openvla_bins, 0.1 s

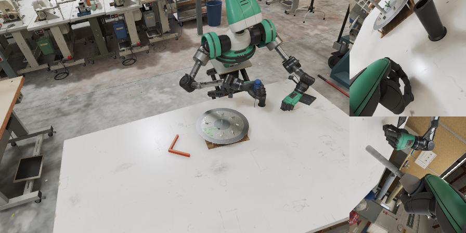R 492 -101 1320, 46 65 -60, 89 -34 31, 0, tips 36 65 102, 20 36 71, 5 35 71, -9 30 67, -21 29 65. L 708 -38 1525, 13 77 62, 90 -36 25, 0, tips 18 -40 106, 19 -52 107, 7 -45 63, -10 -42 56, -22 -42 51. Base. Camera 1064, -13 -74 -66

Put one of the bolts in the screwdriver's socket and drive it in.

143 137 130 144 126 120 0 128 128 128 128 128 128 128 128 128 128 128 128 128 128 128 128 126 129 124 137 133 0 128 128 128 128 128 128 128 128 128 128 128 128 128 128 128 128 128 128
